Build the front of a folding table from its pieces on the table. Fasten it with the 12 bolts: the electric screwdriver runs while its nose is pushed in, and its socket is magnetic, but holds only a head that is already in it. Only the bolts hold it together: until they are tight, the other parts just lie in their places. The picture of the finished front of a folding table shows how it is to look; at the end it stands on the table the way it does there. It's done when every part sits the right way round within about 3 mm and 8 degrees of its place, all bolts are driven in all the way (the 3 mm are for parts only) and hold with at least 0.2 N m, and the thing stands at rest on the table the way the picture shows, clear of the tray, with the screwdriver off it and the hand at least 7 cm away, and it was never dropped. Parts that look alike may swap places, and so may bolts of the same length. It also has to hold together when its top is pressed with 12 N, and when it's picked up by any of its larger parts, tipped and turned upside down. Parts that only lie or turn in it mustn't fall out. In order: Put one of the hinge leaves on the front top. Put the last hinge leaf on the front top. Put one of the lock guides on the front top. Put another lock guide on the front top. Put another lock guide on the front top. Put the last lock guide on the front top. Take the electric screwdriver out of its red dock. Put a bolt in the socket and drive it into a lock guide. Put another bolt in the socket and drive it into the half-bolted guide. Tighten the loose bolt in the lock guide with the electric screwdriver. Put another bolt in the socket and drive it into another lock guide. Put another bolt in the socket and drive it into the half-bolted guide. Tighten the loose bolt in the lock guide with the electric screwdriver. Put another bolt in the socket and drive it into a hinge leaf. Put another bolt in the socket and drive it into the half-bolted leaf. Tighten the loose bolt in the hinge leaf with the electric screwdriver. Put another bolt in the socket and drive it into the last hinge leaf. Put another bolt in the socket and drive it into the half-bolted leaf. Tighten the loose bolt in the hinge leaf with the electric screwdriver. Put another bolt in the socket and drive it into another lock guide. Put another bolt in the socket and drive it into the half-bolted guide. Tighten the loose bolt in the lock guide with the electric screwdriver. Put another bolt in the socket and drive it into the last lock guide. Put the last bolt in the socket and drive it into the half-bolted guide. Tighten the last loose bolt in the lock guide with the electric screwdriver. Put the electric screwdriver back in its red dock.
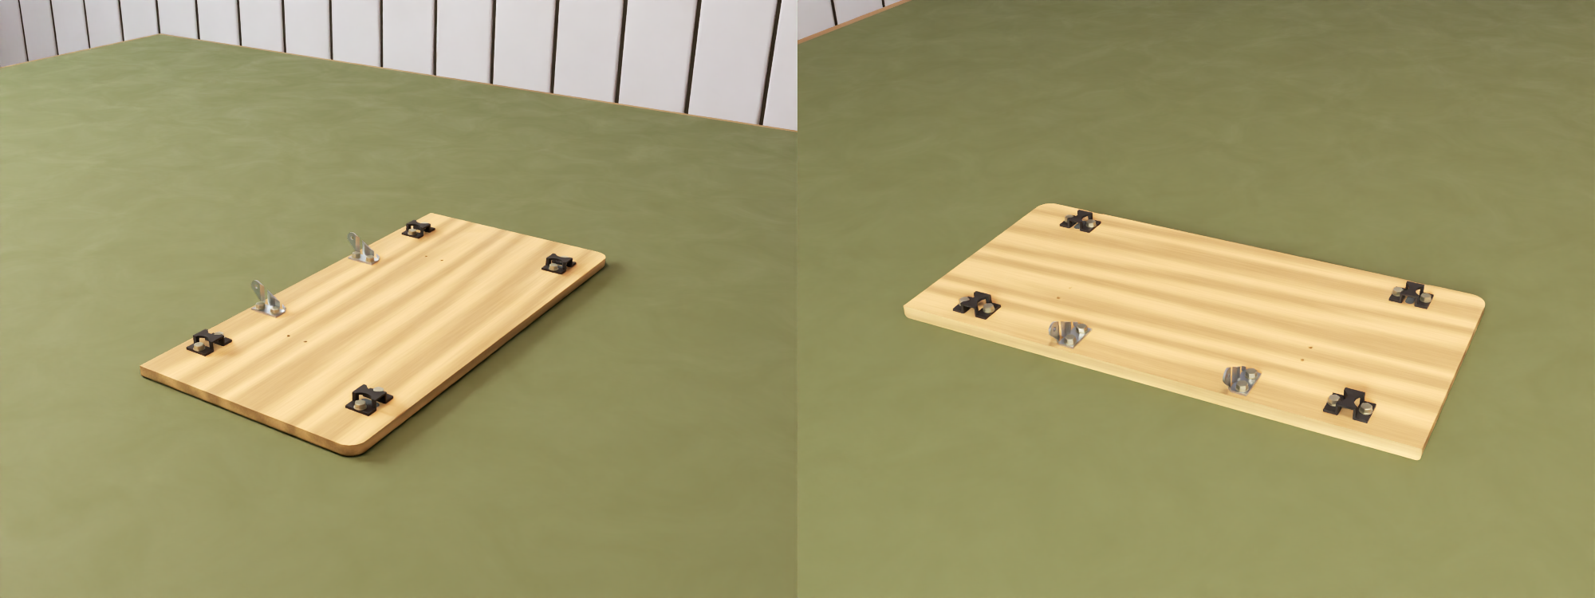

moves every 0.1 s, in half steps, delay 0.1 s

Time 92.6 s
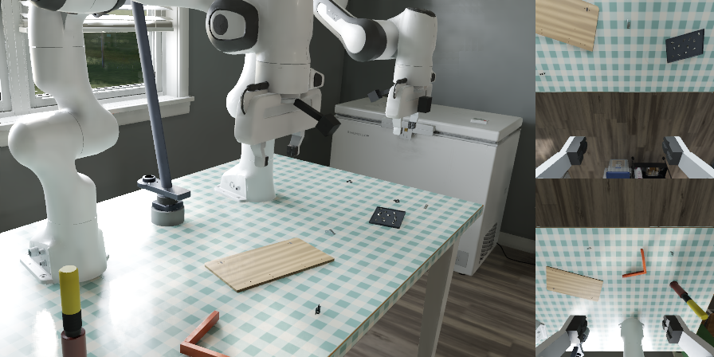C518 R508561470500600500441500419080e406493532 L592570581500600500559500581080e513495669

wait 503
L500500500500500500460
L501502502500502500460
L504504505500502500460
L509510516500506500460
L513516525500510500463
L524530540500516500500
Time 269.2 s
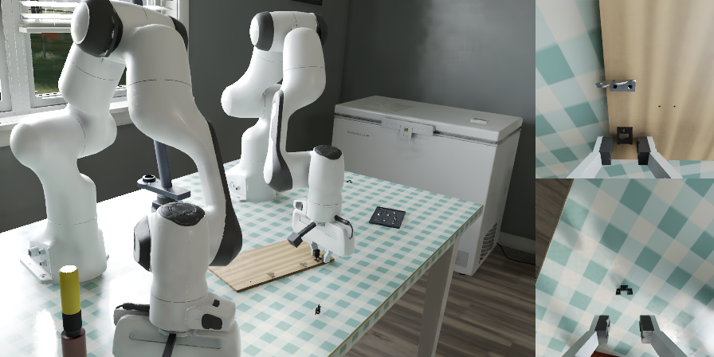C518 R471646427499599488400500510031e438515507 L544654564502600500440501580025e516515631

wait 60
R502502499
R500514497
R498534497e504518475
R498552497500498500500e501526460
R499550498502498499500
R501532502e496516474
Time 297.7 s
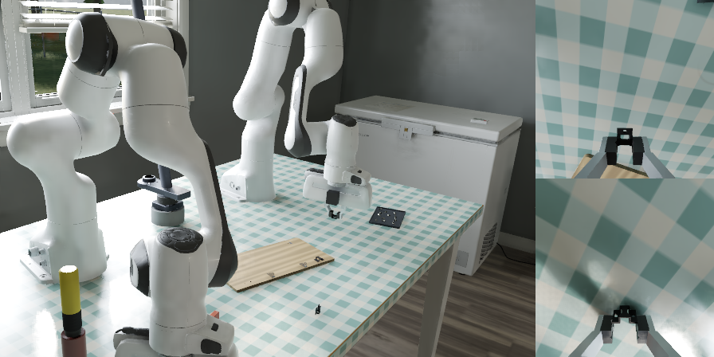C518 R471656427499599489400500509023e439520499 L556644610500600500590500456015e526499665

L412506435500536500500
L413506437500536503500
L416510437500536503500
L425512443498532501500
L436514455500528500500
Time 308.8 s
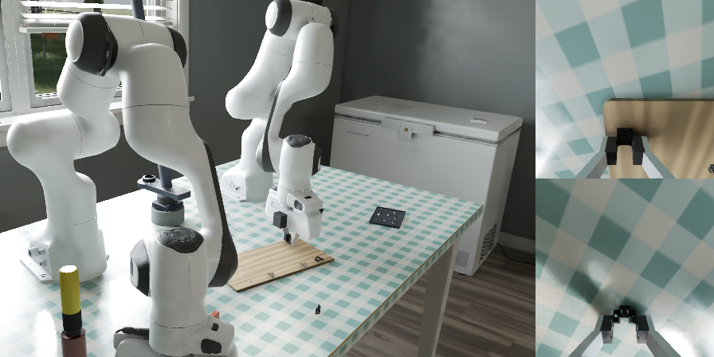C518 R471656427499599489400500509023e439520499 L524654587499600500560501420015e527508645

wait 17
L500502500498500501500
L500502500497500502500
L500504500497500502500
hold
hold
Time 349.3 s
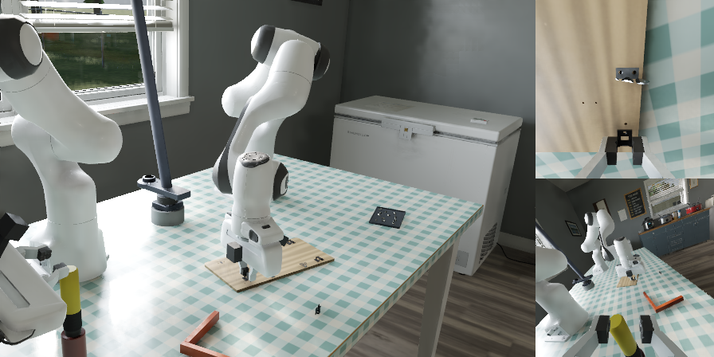C518 R427592429559500580576534444031e380523477 L497651530499600500559501420015e517529620

L502504499
L500500500499500498500
hold
hold
L500500500
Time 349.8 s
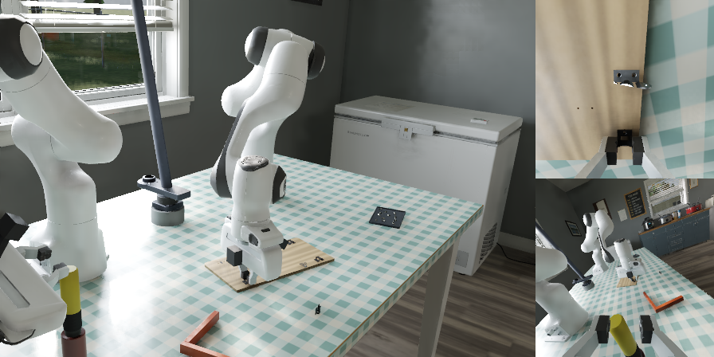C518 R427592429559500580576534444031e380523477 L497654530500600499559499420015e514529619

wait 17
L500502500499498498500
L500504500
hold
hold
hold
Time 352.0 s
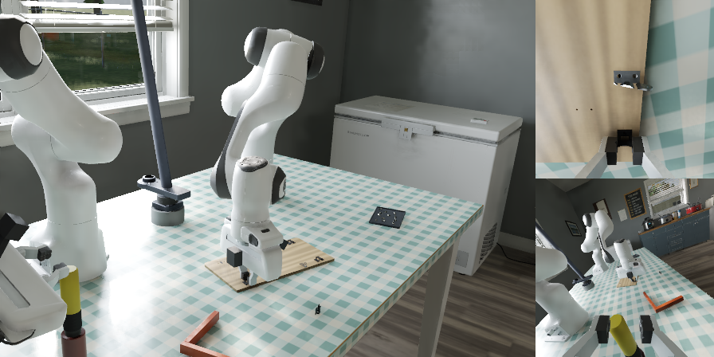C518 R427592429559500580576534444031e380523477 L497654530501600499560499420015e514529619

hold
hold
hold
hold
hold
hold
hold
hold
hold
hold
hold
hold
hold
hold
hold
hold
hold
L500500500500500500514
L500500500500500500510
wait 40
R503500500 L500498500
R507500500500500503500 L500494500
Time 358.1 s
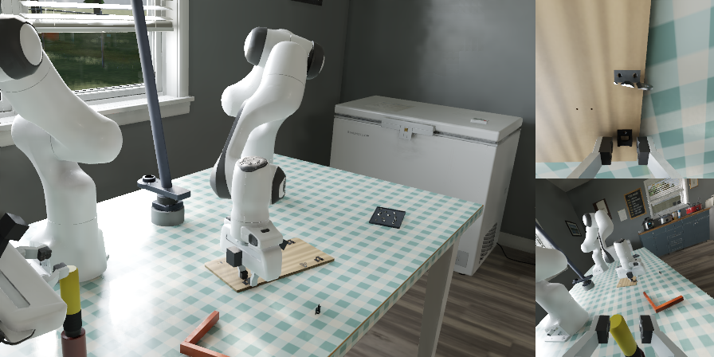C518 R427592429559500580576534444031e380523477 L497654530501600499560499420025e514529619

R519502499497500507500 L500486500
R532502497495500511500 L500480500
R552506497493502515500 L505470506
R574510496491504521500 L513460515
R592514498488506528500 L530448535
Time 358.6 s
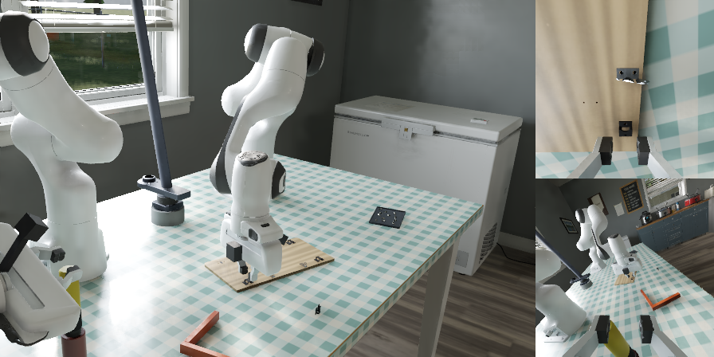C518 R434593429560507580573538443031e383521478 L497650530501600499560499420025e514526621

R602514501486506532500 L545442559
R606520510485508533500 L557440572
R604526521483510534500 L562444579
R599532535483512534500 L561450582
R593536547485512533500 L560454580504500502500
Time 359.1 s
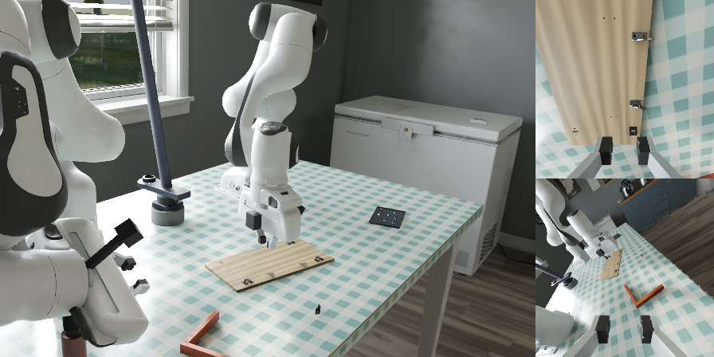C518 R460598431559532574557549434031e395514484 L509635545501600498560498420025e516511636

R588538557483512532500 L556454578
R583538564483514532500 L556452578
R579538569482516533500 L553454573
R573544571482516533500 L546460563
R571546575482516530500 L535468549
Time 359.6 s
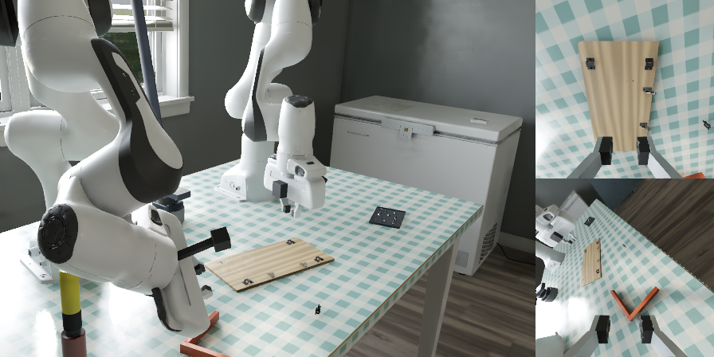C518 R483608446554558561533553422031e406506496 L523623566500600499560499420025e511498656

R568548574482516530500 L525476534
R569548576481516528500 L517486520
R568548577481518528500 L510492510
R566548575480520527500 L504496505
R566546575480520527500
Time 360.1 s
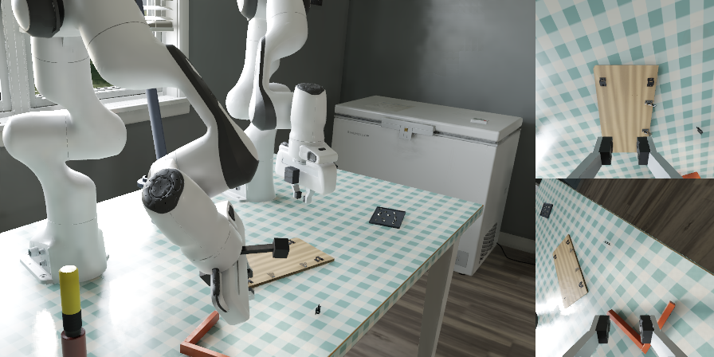C518 R501620465543579544507545411031e415503506 L530618574500600499560500420025e505495664

R564548575480520527500
R564548575479520525500
R562550576479520522500
R560550577478520521500
R560552577478520521500
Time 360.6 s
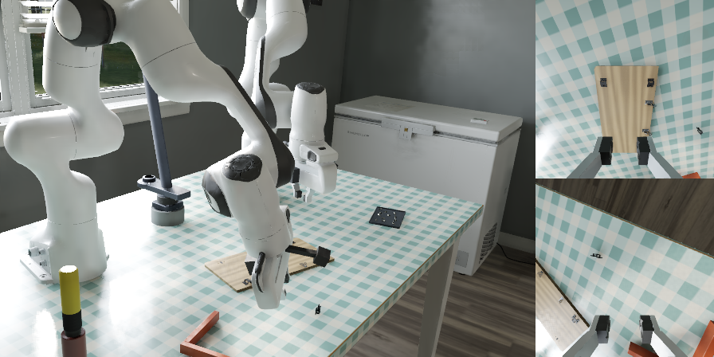C518 R517632485529593522481528406031e429506511 L530617574500600500560500420025e505495664

R565554577478520521500
R558556567478520518500
R544552555481516514500
R527540535484512509500
R514530517489508505500
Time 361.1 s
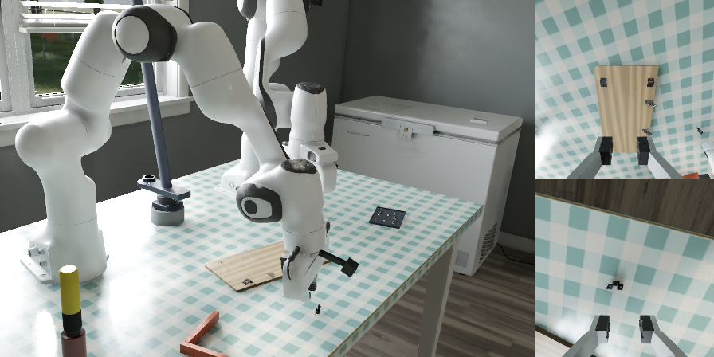C518 R531645502515599502462508408031e448515526 L530617574500600500560500420025e505495664

R505520504492504503500
R501516502
R503506500500500500500
hold
L500500500
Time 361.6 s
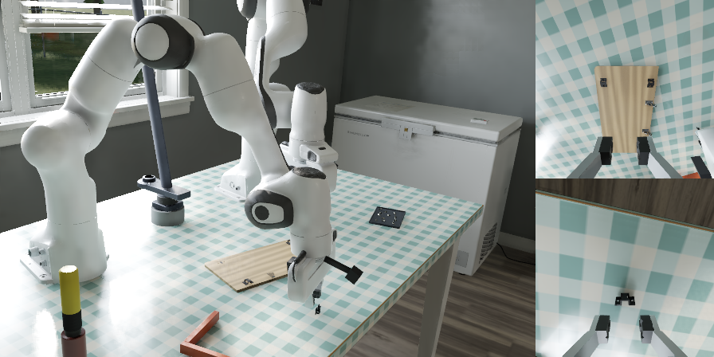C518 R534651505511599495458500409031e453519531 L530617575500600500560500420025e505495664

hold
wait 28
R500502500
R500506500
R502518499500498500500e507512483
R502528499e510518473
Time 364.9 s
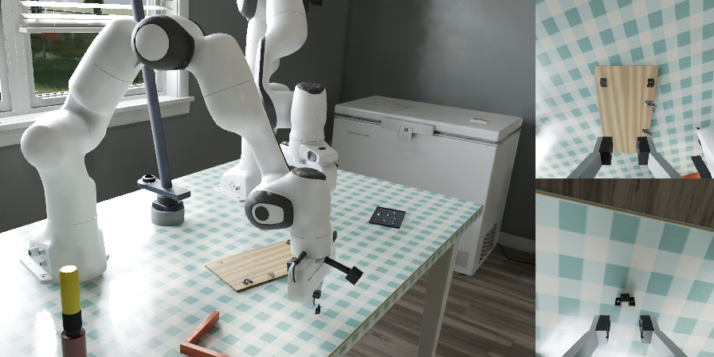C518 R534652505511599495458500409031e453519531 L530617575500600500560500420025e505495664

R500528497
Re504510485
hold
R499500498500500500500
hold
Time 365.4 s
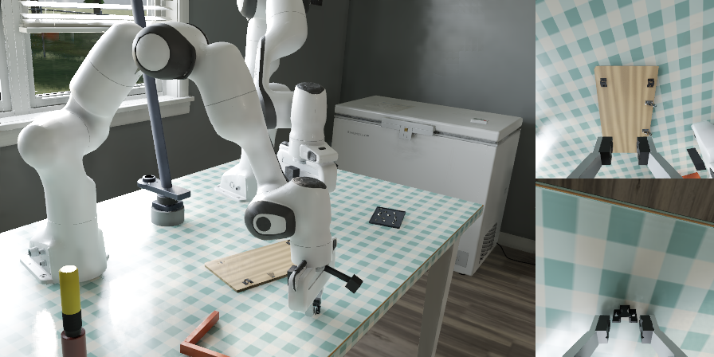C518 R534656505511599495458500409031e455522526 L530617575500600500560500420025e505495664

hold
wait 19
R500500500500500500495
hold
hold
hold
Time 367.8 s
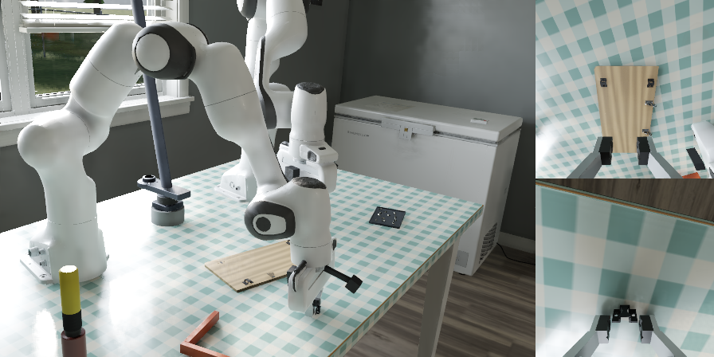C518 R534656505511599495459500409025e455522526 L530617575500600500560500420025e505495664

R500500500500500500495
hold
R500500500500500500495
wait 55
R500496500
R500492500
R500486500503496500500
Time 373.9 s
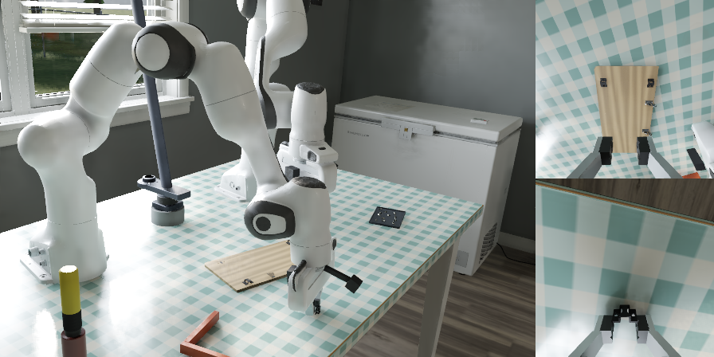C518 R534656505511599495458500409023e455522526 L530617575500600500560500420025e505495664

R500480500504494499500
R497474502509488499500 L498500497498502501500
R491470509515480497500 L497498492498504504500
R488468514518474494500 L495494489496508505500
R490464520521472492500 L493492483495514506500
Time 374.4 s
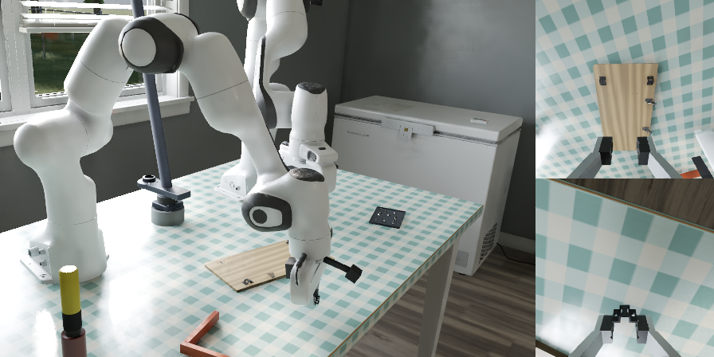C518 R533650506513599504470508405023e450518522 L529617573498600499558500419025e505495664

R486466525521470492500 L489490478491518509500
R483466524522470489500 L486488473490522510500
R481468526522470489500 L485484469485526511500
R481470526522470486500 L483484466484528512500
R480470527522470486500 L483484466482528513500
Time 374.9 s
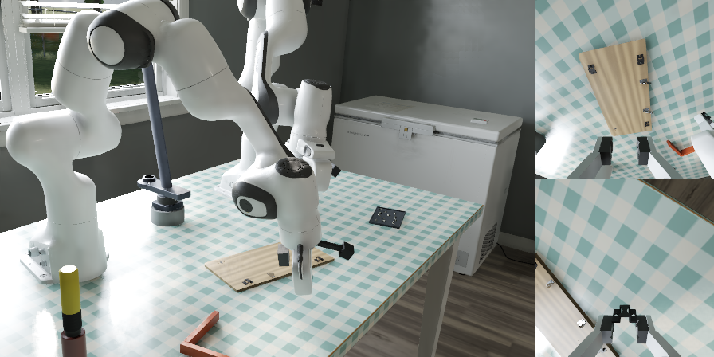C518 R529641513517595526498526404023e440513511 L526614567489599490541495409025e506495663

R479472525521472485500 L482482464482530513500
R478472528521472485500 L482482464481530511500
R477474529520472483500 L483482466478528511500
R477472529520472480500 L483482466478528511500
R477474529520474480500 L482482464480528510500
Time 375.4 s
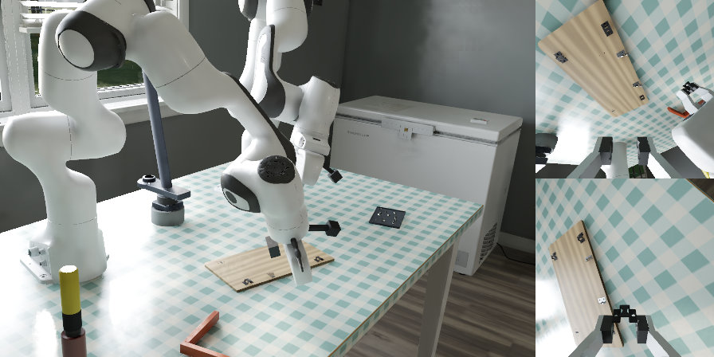C518 R523634520521586546527540413023e429511502 L521609557475594478516481403025e507496662

R479474530522474479500 L480484462479526508500
R481474531521474478500 L482486464476526508500
R478474528521476478500 L482490464476526508500
R477474529520476476500 L480494465476526508500
R477474529520478476500 L479500468477524506500
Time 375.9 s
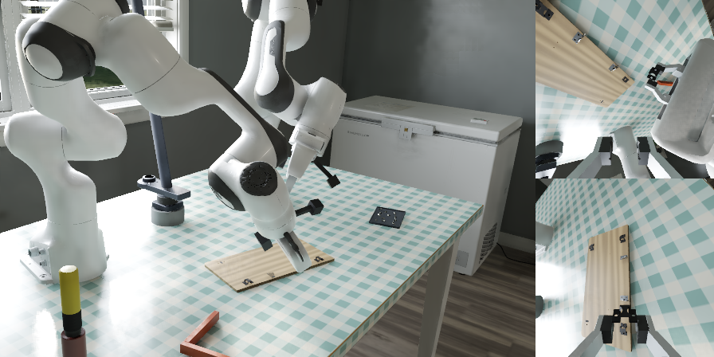C518 R517627527524572565554545430023e419513492 L516606548462586467494462408025e510497659

R478472531520478473500 L481506474479520505500
R479472530520480473500 L486510481482514503500
R478474528520480473500 L488512487487510502500
R479474525517482476500 L491510491491506501500
R481478521515486477500 L495508496
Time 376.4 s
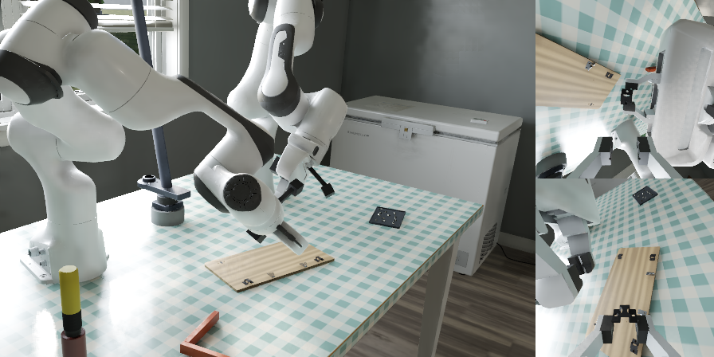C518 R512620534525556579575540447023e408519481 L512607542455580460482448417025e514500654

R487482519512490482500 L498504497
R491488514509492486500
R493490510507494490500 L500500500
R495494506507496493500
R496496505
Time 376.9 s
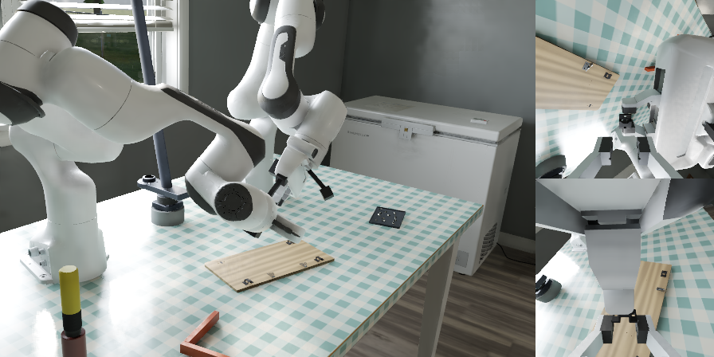C518 R508616539526543586585532459023e402526474 L511608542454579459481447418025e515500653

hold
hold
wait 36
L499502498
L495506496501502502500
L494510495
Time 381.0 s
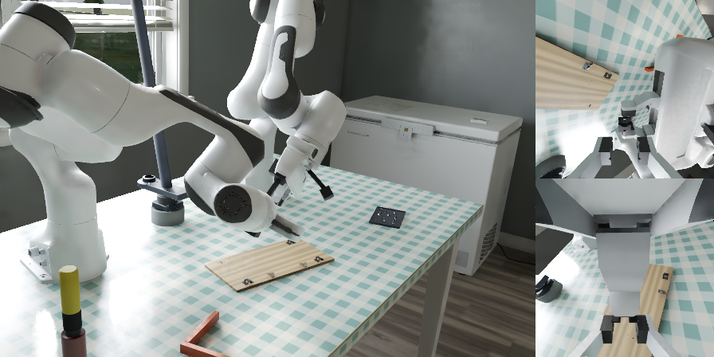C518 R508616539525542587586531460023e401527473 L511609541454579459481447418025e515500653

L494512495
L494510495
L492510496
L493508497502500499500
L495506496
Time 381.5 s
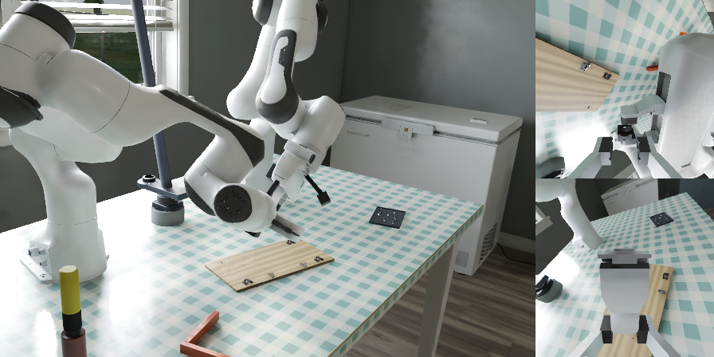C518 R508616539525542587586531460023e401527473 L510612540453579460481447417025e517502651

L498504497500500500500
L499504498
L499502498
L499502498
hold
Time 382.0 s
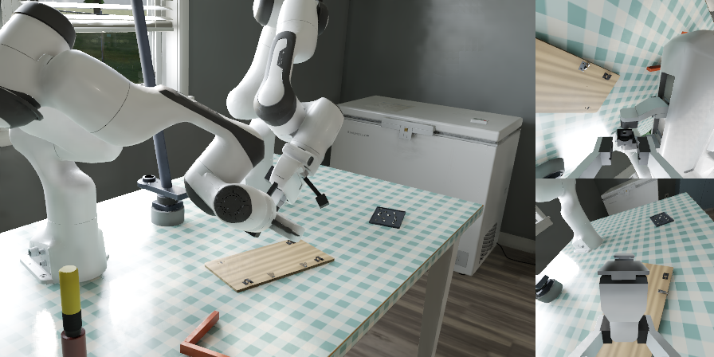C518 R508616539525542587586531460023e401527473 L509612539453579461481447417025e518503650

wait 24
L500500500500500500495
hold
hold
L500500500500500500495
hold
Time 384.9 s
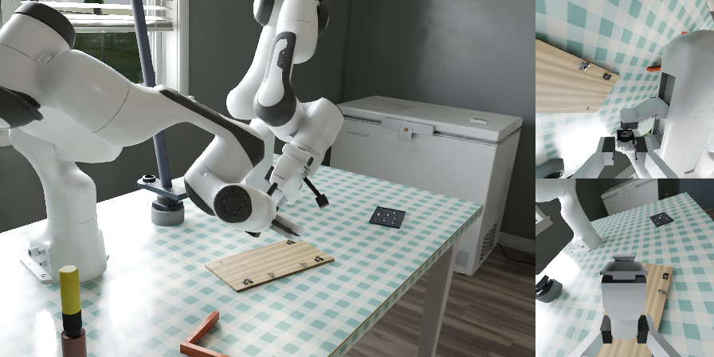C518 R508616539525542587586531460023e401527473 L509613539453579461481447417020e518503649

L500500500500500500495
hold
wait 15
R500500500500500500514
R500500500500500500508
hold
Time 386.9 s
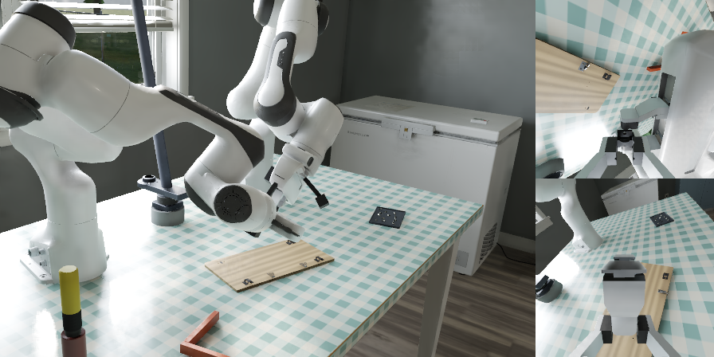C518 R508616539525542587586531460026e401527473 L509613539453579461481447417015e518503649

hold
hold
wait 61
R499500498 L500498500
R499498496 L501496502
R497496490 L505492506
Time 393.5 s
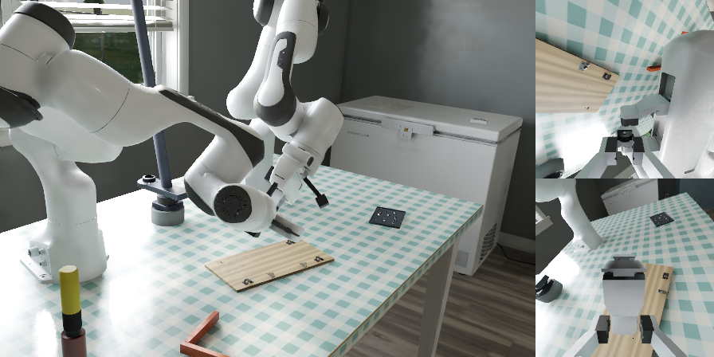C518 R508616539525542587586531460031e401527473 L509612539453579461481447417015e518503649

R496494484 L507490510503498500500
R490486475497500500523 L501494512509494499500
R484476464491500501500 L488510514515488497500
R477462450486500505500 L474526516519482496500
R469446433482500506500 L468534518521478495500
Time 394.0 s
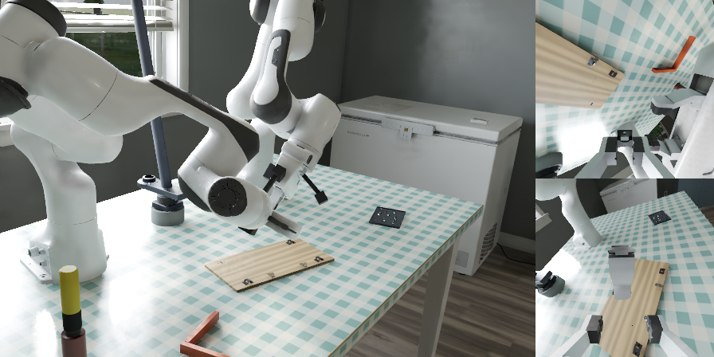C518 R505612533525546585586530458053e396523476 L508613542456582464486454412015e516501651

R461436425479500505500 L464538516523476494500
R460434428476500508500 L463540514523474491500
R458434432477498509500 L463540514523474491500
R453432431479498508500e442464566 L462540515520474490500
R448432424477500506500 L462540515520474490500
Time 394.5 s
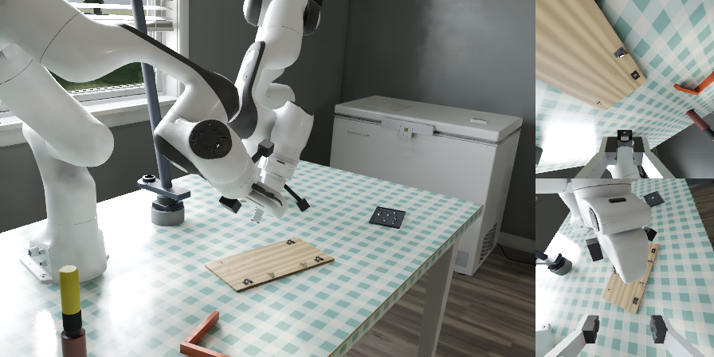C518 R495595514522564574584526452054e381508493 L499623546468591474506474403015e511503647

R445438424476498508500 L463540514520474490500
R440446423476498508500 L465540513519474489500
R433454420477498506500e446500539 L466540515517472490500
R430462420479500508500 L465538513516472488500
R428470421477500509500e460502536 L467540512516472488500
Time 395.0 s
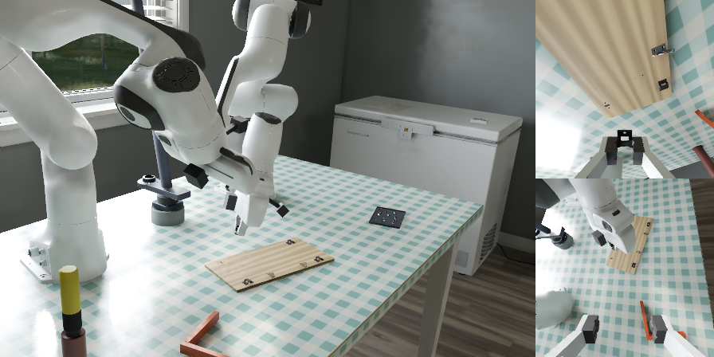C518 R479581494518579558583520447054e364505505 L489633550482597485529490405015e504505640

R424474422476498508500 L465540510515472487500
R418480424476498508500e460506536 L469542512515472487500
R415484423476500508500 L472542513513474488500
R416490425474500509500e468506535 L478540511511476487500
R418494424476500508500 L483534507509480489500
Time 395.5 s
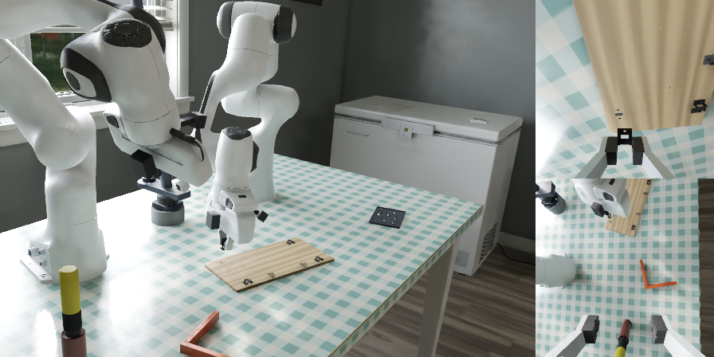C518 R459575473513591540581514444054e353507515 L481644553495600496552499414015e494510634

R418496424476498508500e479504532 L491526504507486493500
R417500422476500508500 L497520502504490495500
R420510422475500510500e487502527 L498512501
R424526424474500509500 L498508501
R428544431474500509500e492500520
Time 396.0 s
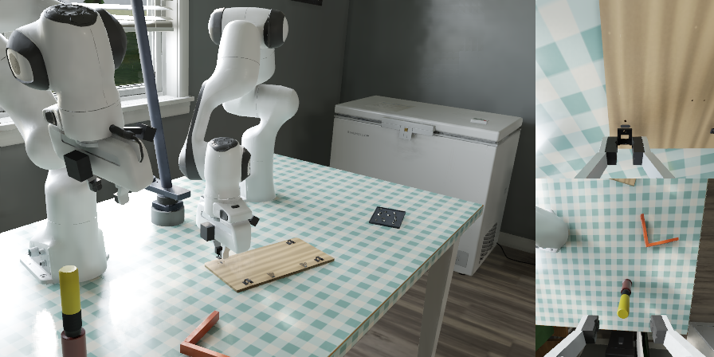C518 R438576453506598520581507442054e347508522 L479650554501600500560499420015e488514630

R440558444476500508500 L500500500
R459566463480500507500
R476560480484500504500e506494505
R490546490488500504500
R498530497491498501500
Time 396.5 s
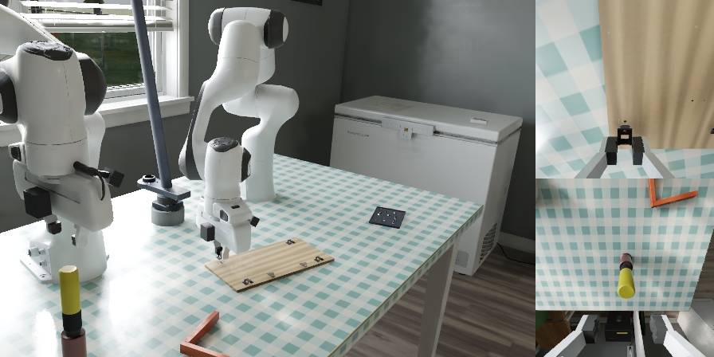C518 R426591442501600503580501441054e346508525 L479650554501600499560499420015e488514630

R502518499
R500508500
hold
R500502500
hold
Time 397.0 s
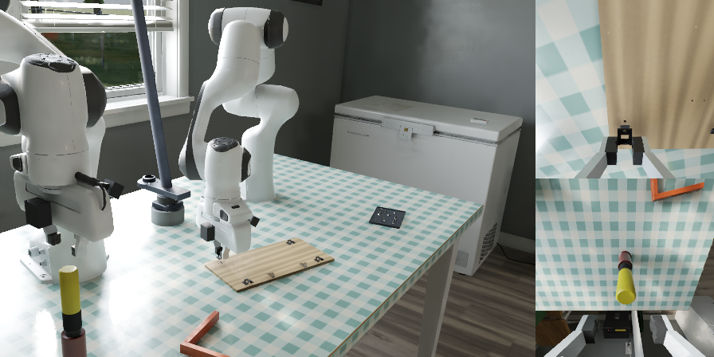C518 R426594442500600500581500441054e347507525 L479650554501600499560499420015e488514630

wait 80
L500502500
L500510500501500502500
L500520500500500503500
L502518499
L500508500498500501500
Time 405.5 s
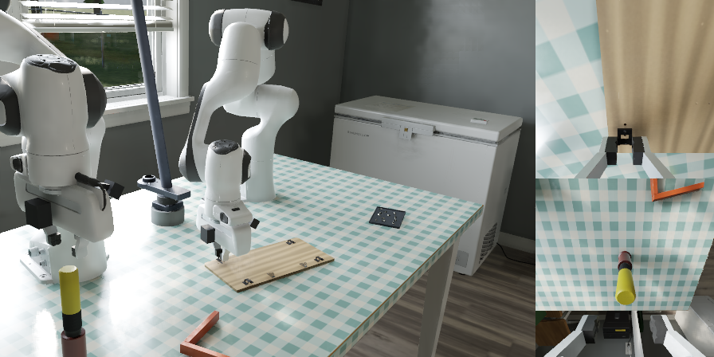C518 R426595442501600500581500441054e347507525 L479652554500600500560500420015e489515629

hold
hold
hold
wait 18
L500502500498500501500
L500504500496500501500
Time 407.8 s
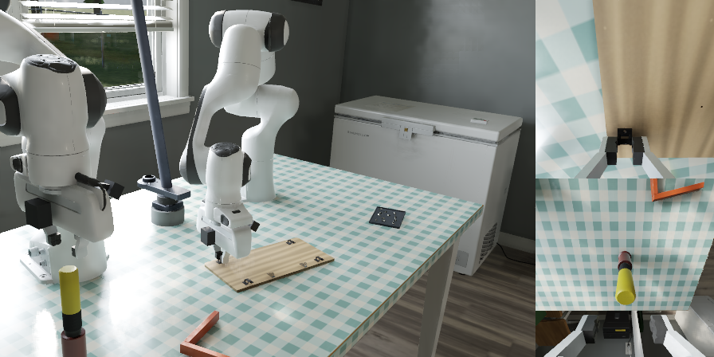C518 R426595442501600500581500441054e347507525 L479653553499600499560500420015e489516628

hold
hold
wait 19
L500500500500500500514
L500500500500500500510
hold
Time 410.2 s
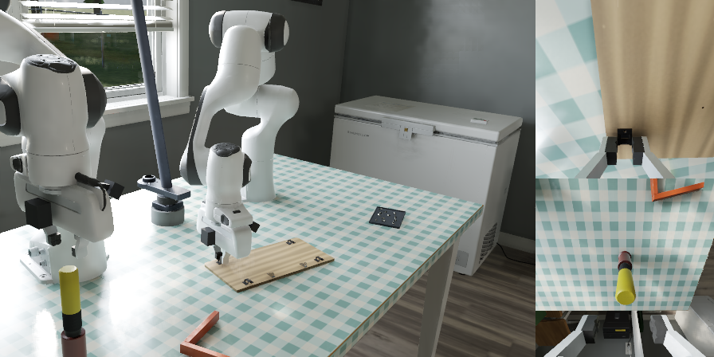C518 R426595442501600500581500441054e347507525 L479654554499600497560498420015e489516628

hold
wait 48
R500508500
R500524500
R501538502e516492488
R500544500
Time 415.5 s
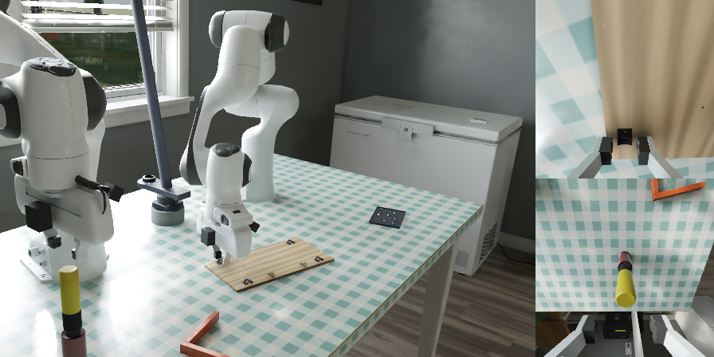C518 R426597442501600500581500441054e348507524 L479654554499600497560498420025e489516628

R500544497
R500542500
R502536503
R501530502
R502522499e517492490
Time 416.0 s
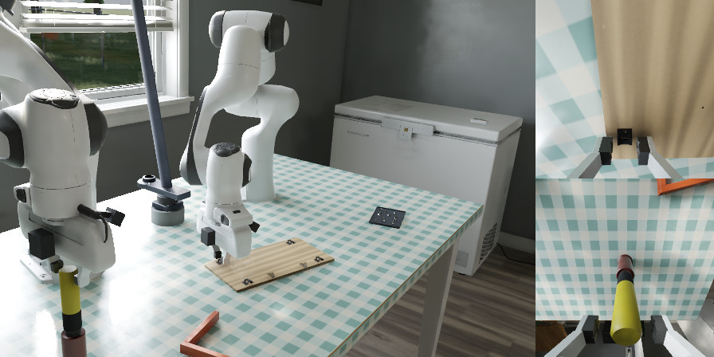C518 R426608442500600500581500441054e352505520 L479654554499600497560498420025e489516628

R499516498
R500510500
R500508500
R500506500
hold
